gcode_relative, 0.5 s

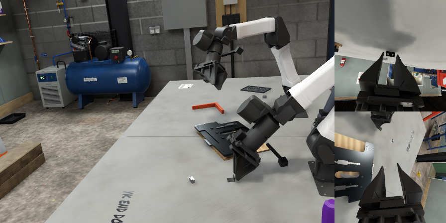R 389 71 237, 14 73 -67, 48 54 69, 35. L 313 328 18, 69 14 -71, -19 98 1, 32. Camera 276 1222 540, 25 -91 -32, -97 -23 -10

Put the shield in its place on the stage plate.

T2 G91 G1 X6.4 Y0.4 Z-4.5 A0.1 B0.0 C-0.3 S33.0
